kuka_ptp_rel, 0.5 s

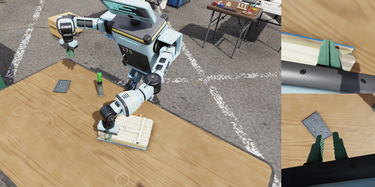R joints 102 69 -63 123 95 -106 39, 398 -331 260, -1 -1 -100, -26 97 0, 20. L joints 103 20 -90 40 87 -79 43, 666 264 72, -1 0 -100, 39 -92 0, 1. Torso joints 429. Base. Camera 1232 803 1094, -64 -40 -65, -58 81 7

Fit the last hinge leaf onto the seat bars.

R: PTP_REL {A1 -0.02, A2 0.01, A3 -0.01, A4 -0.06, A5 -0.02, A6 0.02, A7 -0.07}
L: PTP_REL {A1 -1.11, A2 3.70, A3 -0.20, A4 9.44, A5 -1.47, A6 1.63, A7 5.41}
L: GRIP(0.0)
